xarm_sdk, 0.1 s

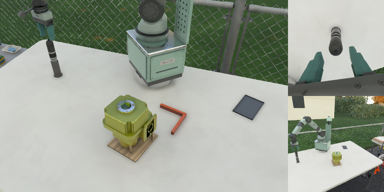R 468 -241 239, 0 0 -100, 50 -87 0, 56. Camera 514 995 810, -32 -69 -65, -91 42 0
arm.set_servo_cartesian([468.3, -241.5, 239.0, 179.8, -0.2, 30.1])
arm.set_gripper_position(508)

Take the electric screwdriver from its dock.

arm.set_servo_cartesian([468.5, -241.0, 229.5, 179.8, -0.2, 30.1])
